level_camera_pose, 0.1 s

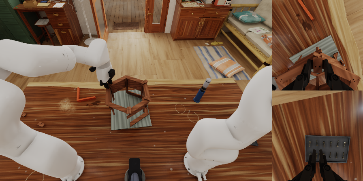R 681 738 355, 19 98 -3, -15 -1 -99, 8. L -175 605 563, 0 100 0, 40 0 92, 33. Camera 804, 0 77 64, 100 0 0
R670685339519598497485499401008 L456651391500600500540500592033

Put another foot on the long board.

R670685339519598496485499401009 L456650390500600500540500592033
